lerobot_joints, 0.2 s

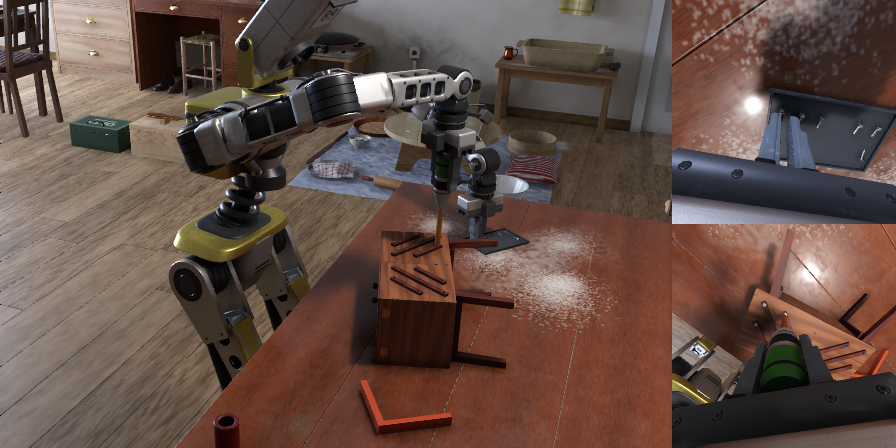R joints 116 -2 -102 73 -61 87 5, 429 72 299, 0 0 -100, 91 -41 -1, 37. L joints 66 74 -92 93 -98 66 168, 391 429 19, 0 0 -100, 53 85 0, 9. Torso joints 395. Base. Camera 987 -1351 885, -45 79 -41, 86 50 2
{"right_j1.pos": 116.0, "right_j2.pos": -1.7, "right_j3.pos": -102.1, "right_j4.pos": 72.5, "right_j5.pos": -60.8, "right_j6.pos": 86.6, "right_j7.pos": 4.6, "right_grip.pos": 33, "left_j1.pos": 66.2, "left_j2.pos": 74.4, "left_j3.pos": -91.6, "left_j4.pos": 93.2, "left_j5.pos": -98.5, "left_j6.pos": 65.7, "left_j7.pos": 168.5, "left_grip.pos": 8, "t1.pos": 394.8, "forward.pos": 0.0, "left.pos": 0.0, "turn_left.pos": 0.0}

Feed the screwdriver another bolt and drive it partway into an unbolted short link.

{"right_j1.pos": 115.5, "right_j2.pos": -1.8, "right_j3.pos": -102.6, "right_j4.pos": 72.8, "right_j5.pos": -61.4, "right_j6.pos": 85.9, "right_j7.pos": 4.7, "right_grip.pos": 0, "left_j1.pos": 65.9, "left_j2.pos": 74.2, "left_j3.pos": -91.8, "left_j4.pos": 92.9, "left_j5.pos": -98.5, "left_j6.pos": 65.4, "left_j7.pos": 168.3, "left_grip.pos": 8, "t1.pos": 394.1, "forward.pos": 0.0, "left.pos": 0.0, "turn_left.pos": 0.0}
